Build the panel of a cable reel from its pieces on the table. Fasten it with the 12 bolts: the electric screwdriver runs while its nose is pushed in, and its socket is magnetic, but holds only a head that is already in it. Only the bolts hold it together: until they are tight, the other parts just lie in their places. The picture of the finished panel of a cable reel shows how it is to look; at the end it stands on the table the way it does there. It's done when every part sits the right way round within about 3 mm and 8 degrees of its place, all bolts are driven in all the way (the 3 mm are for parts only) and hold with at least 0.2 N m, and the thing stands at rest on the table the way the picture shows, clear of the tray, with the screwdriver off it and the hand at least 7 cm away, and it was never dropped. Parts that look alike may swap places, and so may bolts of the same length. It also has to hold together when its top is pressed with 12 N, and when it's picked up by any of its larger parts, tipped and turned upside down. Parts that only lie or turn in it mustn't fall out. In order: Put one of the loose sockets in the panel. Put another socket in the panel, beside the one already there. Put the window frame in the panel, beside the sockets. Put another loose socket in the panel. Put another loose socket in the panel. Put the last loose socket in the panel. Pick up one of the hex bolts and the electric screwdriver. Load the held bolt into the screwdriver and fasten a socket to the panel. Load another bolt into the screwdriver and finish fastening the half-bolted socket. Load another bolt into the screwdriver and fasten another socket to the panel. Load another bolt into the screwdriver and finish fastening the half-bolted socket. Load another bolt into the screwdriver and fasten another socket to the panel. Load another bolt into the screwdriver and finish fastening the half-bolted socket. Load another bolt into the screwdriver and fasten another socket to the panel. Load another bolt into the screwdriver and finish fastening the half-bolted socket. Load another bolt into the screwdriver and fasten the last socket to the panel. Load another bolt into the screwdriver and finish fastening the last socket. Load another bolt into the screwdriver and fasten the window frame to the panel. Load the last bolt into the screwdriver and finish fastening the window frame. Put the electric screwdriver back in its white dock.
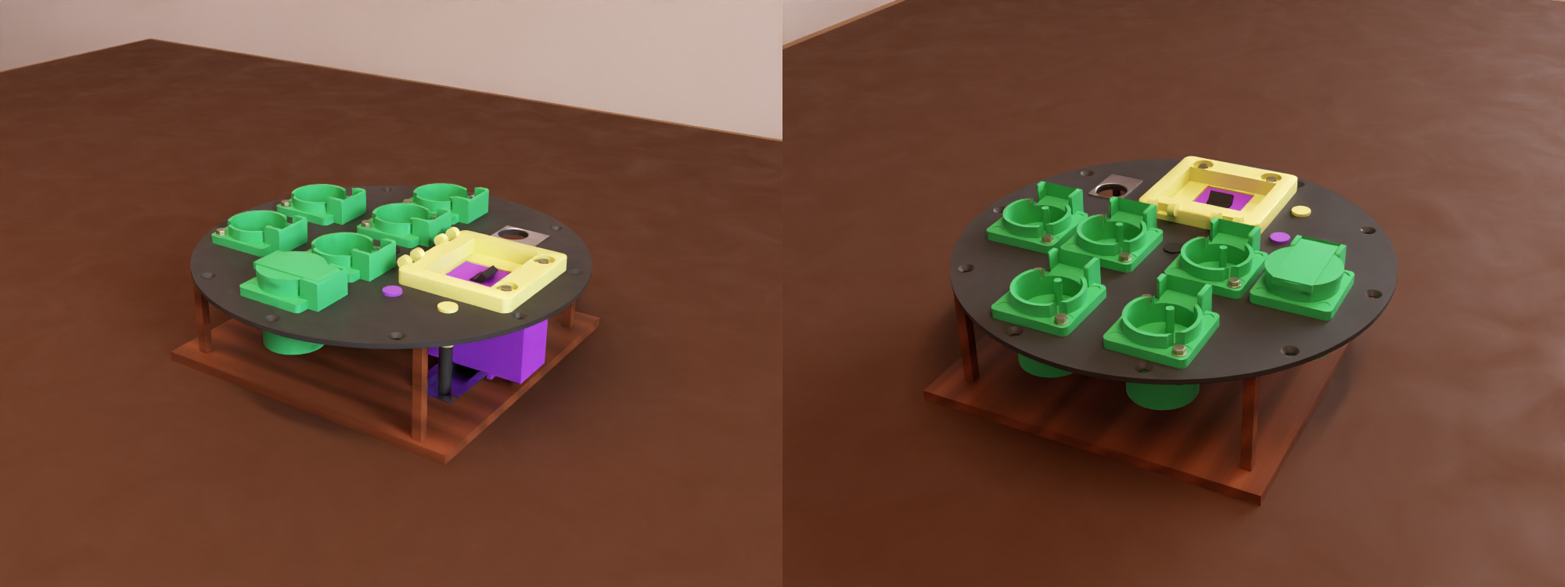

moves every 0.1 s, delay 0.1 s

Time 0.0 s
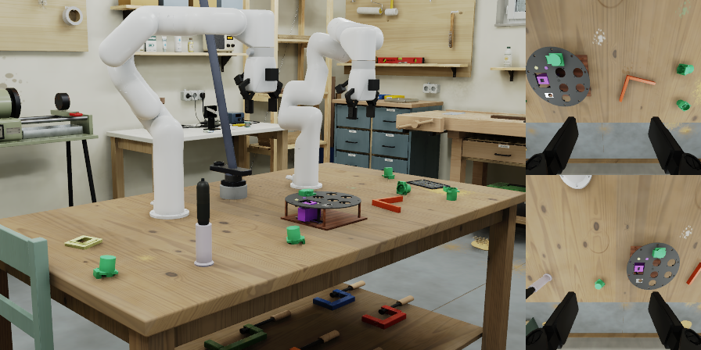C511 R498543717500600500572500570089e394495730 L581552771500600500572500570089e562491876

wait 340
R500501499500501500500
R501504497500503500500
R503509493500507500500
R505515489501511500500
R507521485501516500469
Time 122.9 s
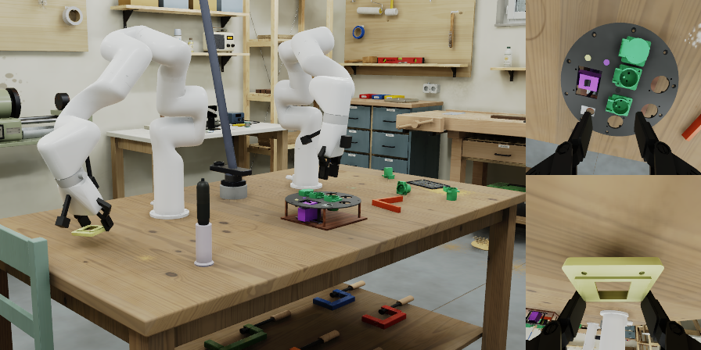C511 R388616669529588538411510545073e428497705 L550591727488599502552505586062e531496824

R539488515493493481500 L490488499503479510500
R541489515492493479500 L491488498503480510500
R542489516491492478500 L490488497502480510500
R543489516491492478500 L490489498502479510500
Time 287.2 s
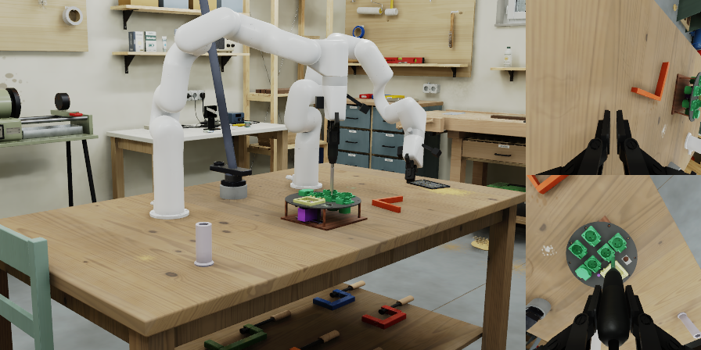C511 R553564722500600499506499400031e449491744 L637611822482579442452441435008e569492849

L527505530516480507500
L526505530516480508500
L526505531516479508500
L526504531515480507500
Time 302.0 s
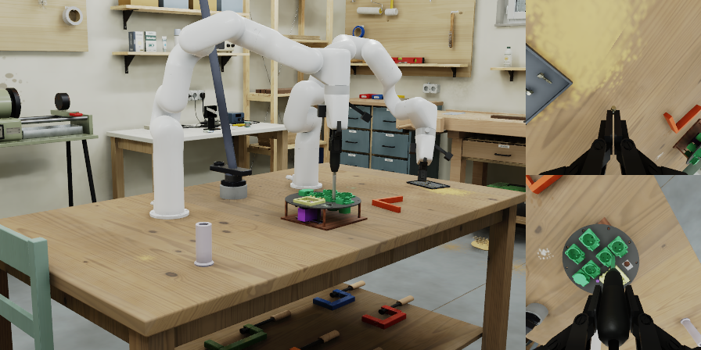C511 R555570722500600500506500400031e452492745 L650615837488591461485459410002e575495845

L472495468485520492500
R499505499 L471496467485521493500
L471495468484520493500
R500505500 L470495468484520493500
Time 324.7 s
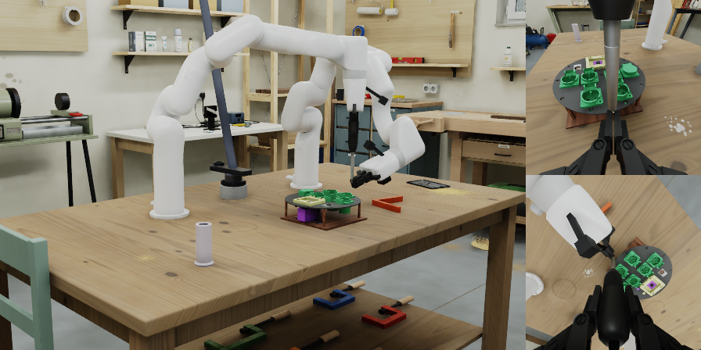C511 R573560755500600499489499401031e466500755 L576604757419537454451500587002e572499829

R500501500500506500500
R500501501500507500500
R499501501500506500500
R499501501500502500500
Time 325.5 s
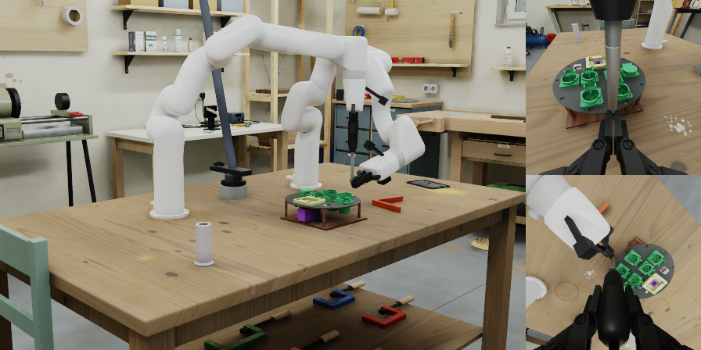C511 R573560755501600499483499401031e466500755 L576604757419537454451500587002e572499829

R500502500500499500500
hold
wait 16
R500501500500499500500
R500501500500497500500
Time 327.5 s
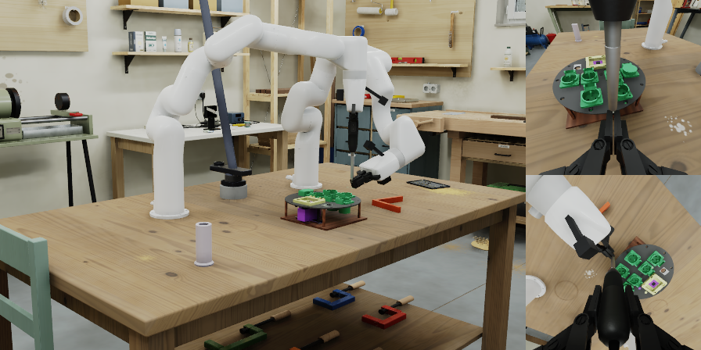C511 R573560755501600499485499401031e466500755 L576604757419537454451500587002e572499829

R500500500500495500500
R500500500500493500500
R500500500500493500500
R500501501500494500500
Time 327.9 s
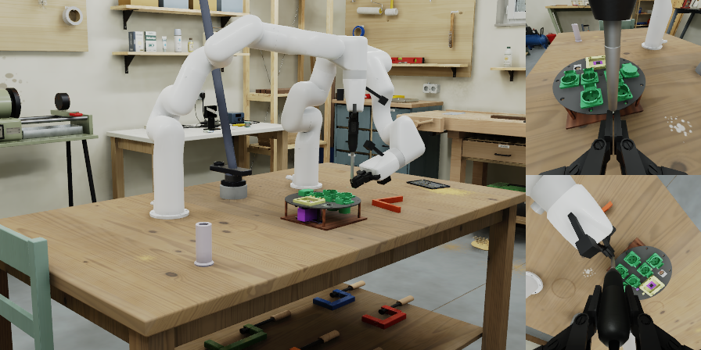C511 R573560755500600499490499401031e466500755 L576604757419537454451500587002e572499829

R501501501500495500500
R501500501500499500500
R500498500500503500500
R499499501500506500500
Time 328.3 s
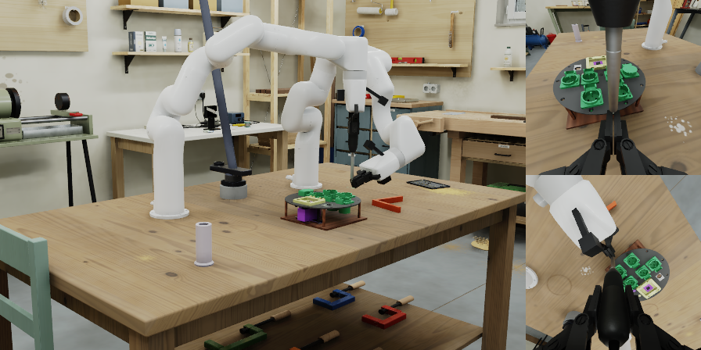C511 R573560755500600499498499400031e466500755 L576604757419537454451500587002e572499830

R499499500501507500500
R499499500501507500500
R499499500500507500500
R500499500500507500500
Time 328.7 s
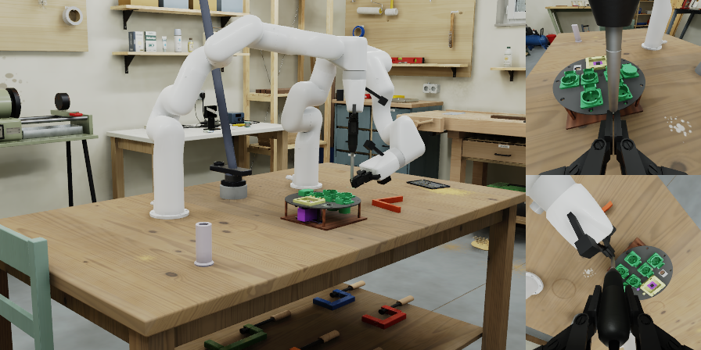C511 R573560755501600499488499401031e466500755 L576604757419537454451500587002e572499829

R500499499500507500500
R501499499501507501500
R501499499500506501500
R501499500500506500500
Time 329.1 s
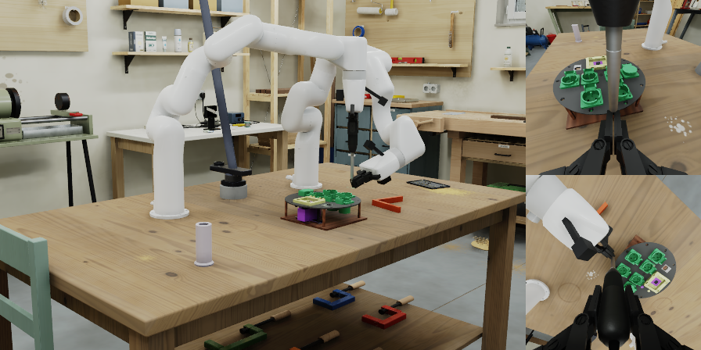C511 R573560755500600500478500403031e466500755 L576604757419537454451500587002e572499829

R500499500500505500500
R500499500500502500500
R500500501500498500500
R500499501500495500500
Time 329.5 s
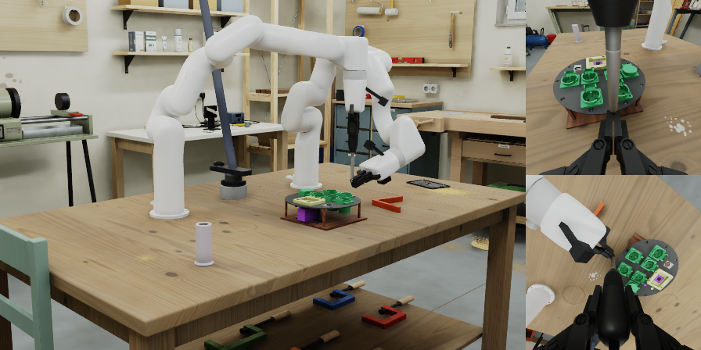C511 R573560755500600500471500404031e466500755 L576604757419537454451500587002e572499829

R500499501500493500500
R500499500500493500500
R500499500500494500500
R500500499500496500500
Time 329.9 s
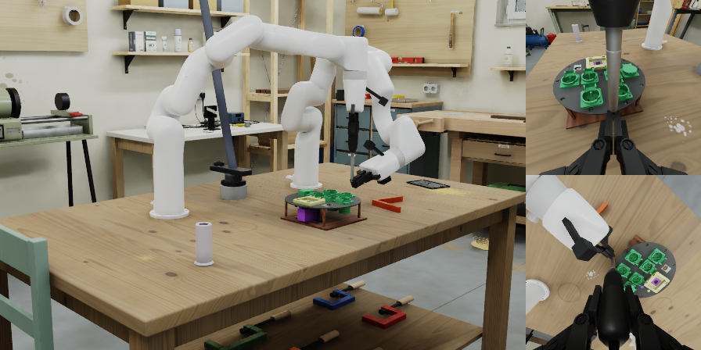C511 R573560755500600499480499402031e466500755 L576604757419537454451500587002e572499829

hold
R499500499500499500500
hold
R500500500500500500500
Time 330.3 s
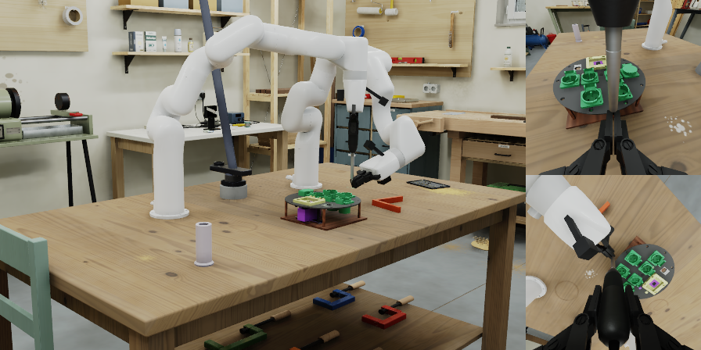C511 R573560755500600499484499401031e466500755 L576604757419537454451500587002e572499829

hold
hold
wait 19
L500500500500500500514
L500500500500500500503
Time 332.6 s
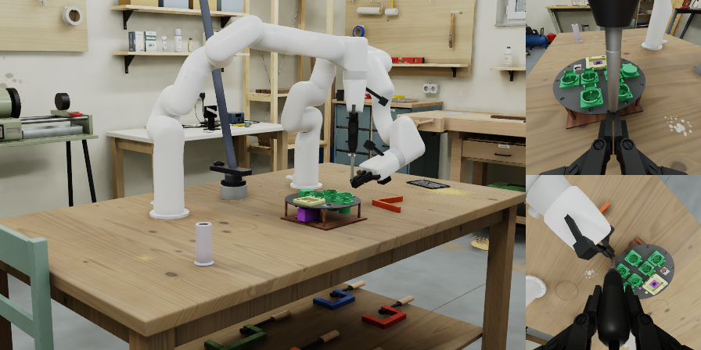C511 R573560755500600499484499401031e466500755 L576604757419537454451500587002e572499829

hold
hold
hold
hold
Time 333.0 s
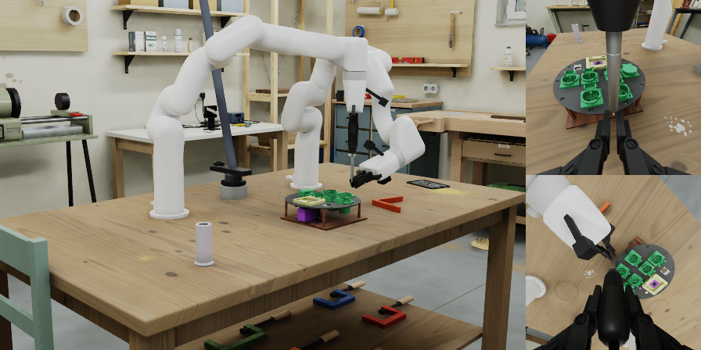C511 R573561755500600499484499401031e466500755 L576604757419537454451500587008e572499829

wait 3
R499498500 L501500500
L502499501
R499496499 L504498502
R498495498 L506497503
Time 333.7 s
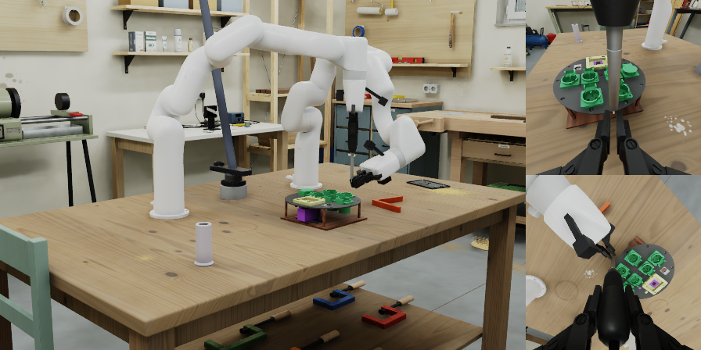C511 R573560755500600499484499401031e466500755 L576604757419537454451500587008e572499829

R497493497 L507497505
R494494495 L510496508501498501500
R490497491 L513497512504494502500
R486500485 L516499517507491504500
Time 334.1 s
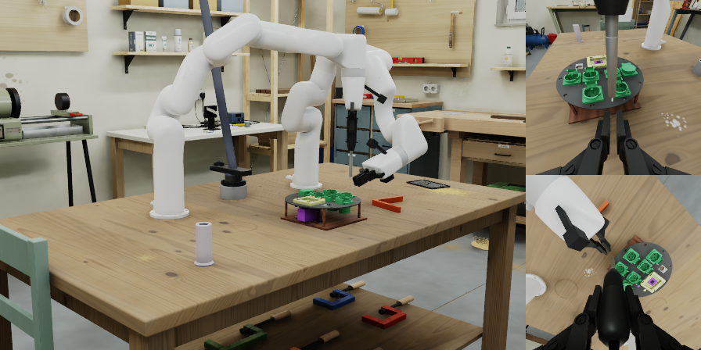C511 R571558754500600499484499401031e464499754 L579602759420537454450499586008e573499831

R482503479 L519501523510487506500
R479505475 L521502528512483507500
R476507473 L523502531514480508500
R476508473499500500500 L523504532515479509500
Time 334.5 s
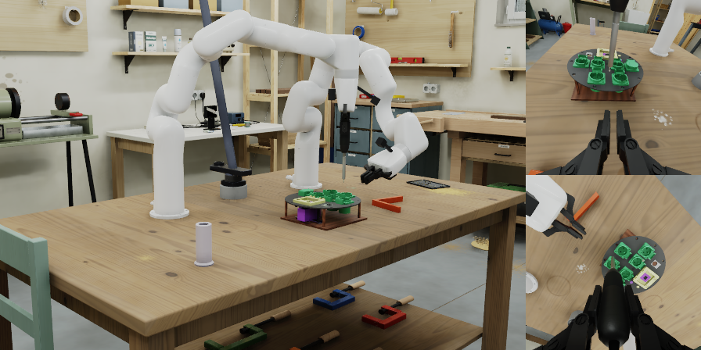C511 R564559746500600499484499401031e457494751 L587602768426538444435483574008e572497836

R480507477 L523504531515480508500
R484505482 L524505532516479508500
R489503486 L524505530515479508500
R494502492 L523505530515479509500
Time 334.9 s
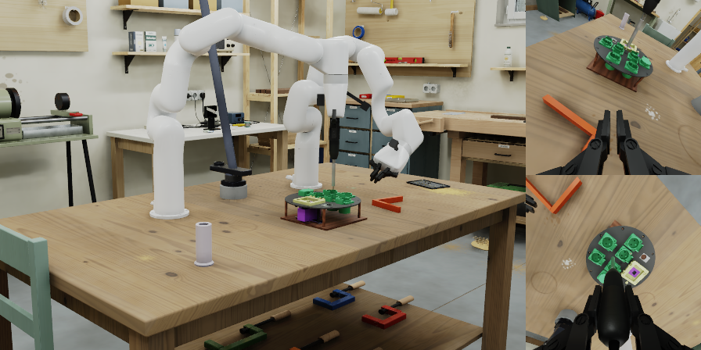C511 R555563736500600499484499401031e449491747 L598604782441544433420460545008e570494843

L523505530515480508500
R499499500 L523505531516479508500
L524505532516479509500
L523505531515480508500
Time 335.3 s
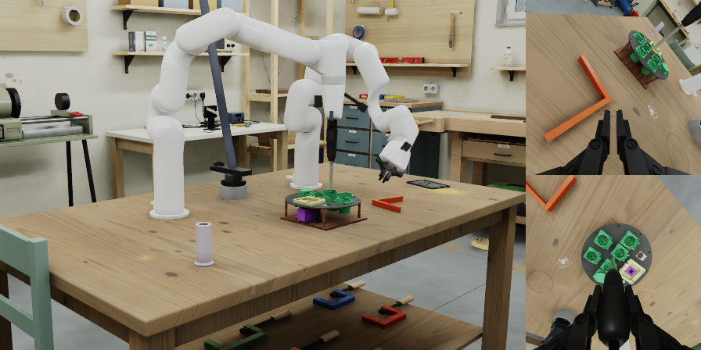C511 R553563734500600499484499401031e447490746 L608606796457554428418443507008e566491848

L524505532515479508500
L524504532516479508500
L524504532516479509500
L524504532516479508500
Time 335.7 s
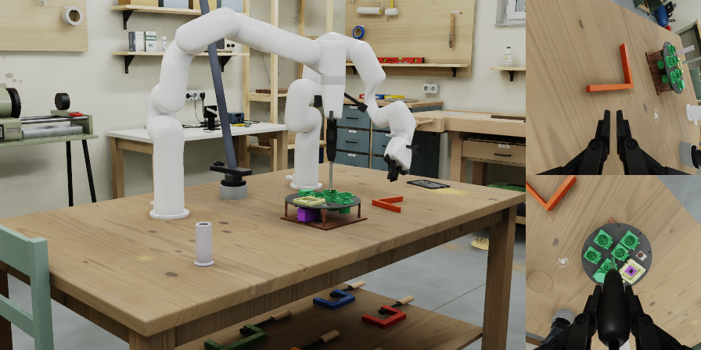C511 R553563734500600499484499401031e447490746 L618609810471565430430436469008e563490852

L524505533516479508500
L522505533515480508500
L524506534516479509500
L524506534516479509500
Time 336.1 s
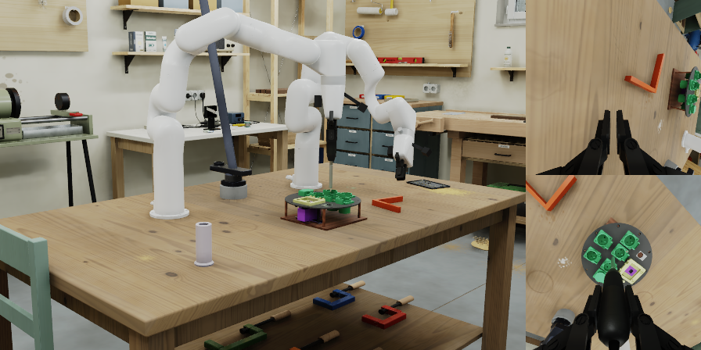C511 R553563734500600499484499401031e447490746 L628611824483578439453439436008e562489854

L523505532516480508500
L523505534516479508500
L523504531515479508500
L522506532516479509500e515506487
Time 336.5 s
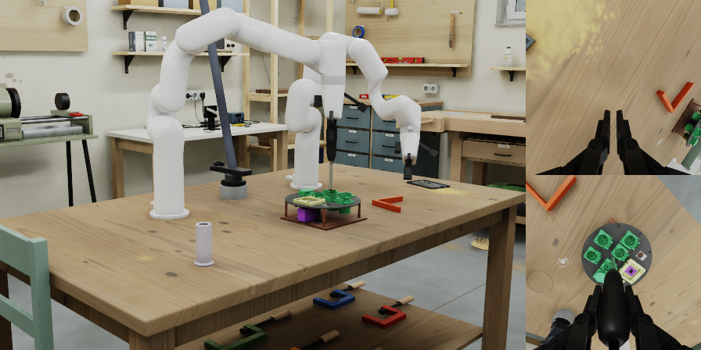C511 R553563734500600499484499401031e447490746 L639613839489588454485453413008e565490853

L523506532516480509500
L522506533516479509500
L522504534516479508500
L520503531515481507500
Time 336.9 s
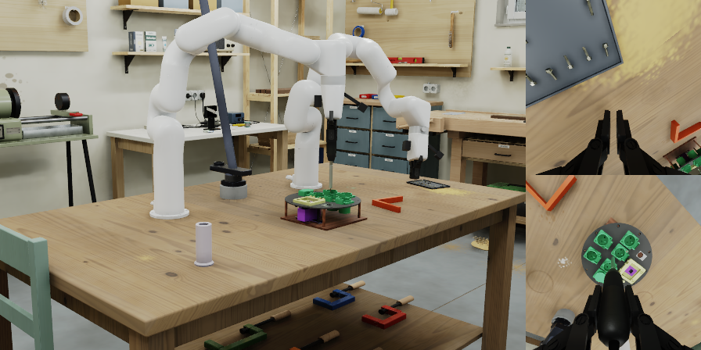C511 R553563734500600499484499401031e447490746 L648615853488595472519475405008e573494848

L518503527513484507500
L514503521510487506500
L509502514506491503500
L506501509504495502500
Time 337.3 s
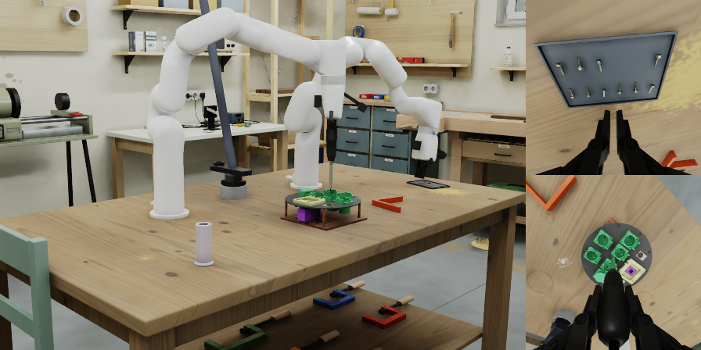C511 R553563734500600499484499401031e447490746 L656617864483598487544496410008e581500842

L502500504502498501500
L501500499
hold
L500500500
